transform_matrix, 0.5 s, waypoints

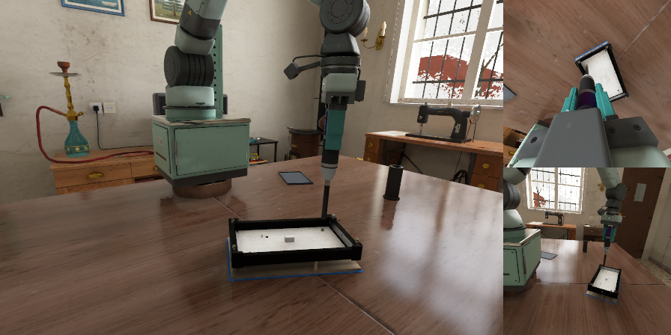R 452 89 223, 0 0 -100, 73 -68 0, 32. Camera 793 -322 307, -81 53 -27, 54 84 2
matrix: 0.681 0.732 -0.001 0.452 0.732 -0.681 -0.003 0.089 -0.003 0.001 -1.000 0.223; gripper: 0.032

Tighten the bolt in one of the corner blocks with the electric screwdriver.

matrix: 0.681 0.732 -0.001 0.457 0.732 -0.681 -0.004 0.123 -0.003 0.002 -1.000 0.241; gripper: 0.022
